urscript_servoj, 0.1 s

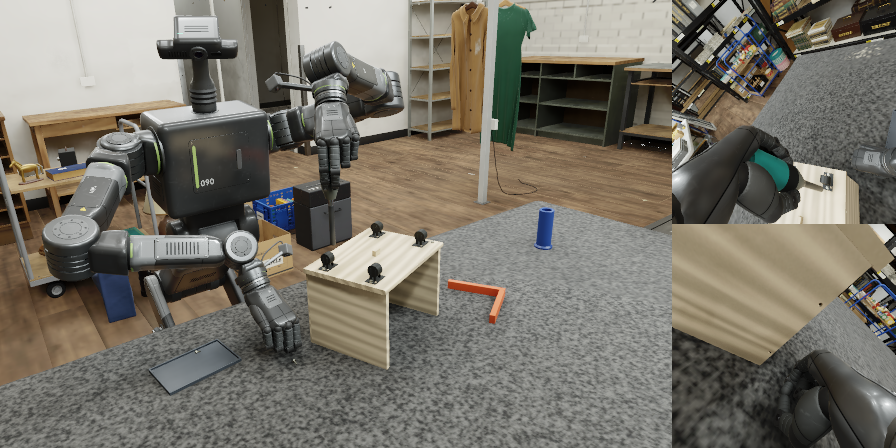R joints 77 34 -92 105 -145 68 -106, 521 -83 -4, 0 0 -100, 99 14 0, 0, tips 17 40 106, 19 53 108, 6 44 73, -10 40 66, -22 39 59. L joints 116 23 -83 84 86 -77 34, 558 22 339, 0 2 -100, -87 50 1, 28, tips 15 -20 124, 23 -63 125, 6 -63 125, -10 -43 57, -22 -42 51. Torso joints 221. Base. Camera 1324 -484 600, -78 52 -35, 57 82 -4
servoj([1.3390, 0.5944, -1.5989, 1.8248, -2.5294, 1.1917, -1.8576]) # right
rq_move(255) # right
set_thumb([0.017, 0.040, 0.106]) # right
set_index([0.019, 0.053, 0.108]) # right
set_middle([0.006, 0.044, 0.073]) # right
set_ring([-0.010, 0.040, 0.066]) # right
set_little([-0.022, 0.039, 0.059]) # right
servoj([2.0290, 0.4068, -1.4413, 1.4678, 1.5007, -1.3375, 0.5893]) # left
rq_move(181) # left
set_thumb([0.015, -0.020, 0.124]) # left
set_index([0.023, -0.063, 0.125]) # left
set_middle([0.006, -0.063, 0.125]) # left
set_ring([-0.010, -0.043, 0.057]) # left
set_little([-0.022, -0.042, 0.051]) # left
set_torso([0.221])
set_base([0.000, 0.000, 0.0000])

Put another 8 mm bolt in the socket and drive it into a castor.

servoj([1.3377, 0.5974, -1.6009, 1.8254, -2.5287, 1.1833, -1.8647]) # right
set_thumb([0.018, 0.043, 0.105]) # right
set_index([0.019, 0.050, 0.106]) # right
set_middle([0.006, 0.044, 0.071]) # right
set_ring([-0.010, 0.040, 0.063]) # right
set_little([-0.021, 0.039, 0.056]) # right
servoj([2.0307, 0.4063, -1.4400, 1.4666, 1.5022, -1.3390, 0.5886]) # left
rq_move(222) # left
set_thumb([0.015, -0.045, 0.117]) # left
set_index([0.022, -0.051, 0.121]) # left
set_middle([0.006, -0.052, 0.121]) # left
set_ring([-0.010, -0.043, 0.056]) # left
set_little([-0.022, -0.041, 0.051]) # left
set_base([0.000, 0.000, -0.0001])
